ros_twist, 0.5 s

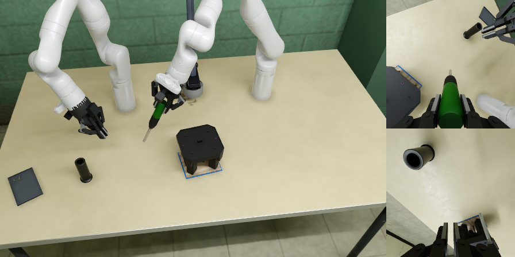R 429 -379 218, 19 41 -89, -91 42 0, 9. L 388 -155 285, -6 -40 -92, -55 -76 36, 31. Camera 1292 -143 1121, -68 7 -73, 12 99 -1

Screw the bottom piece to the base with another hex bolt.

right_twist: {linear: {x: 0.006, y: -0.208, z: -0.082}, angular: {x: -0.20, y: 0.12, z: -0.38}}
right_gripper: {position: 0.009}
left_twist: {linear: {x: -0.050, y: 0.024, z: -0.013}, angular: {x: -0.18, y: 0.36, z: 0.96}}
left_gripper: {position: 0.000}
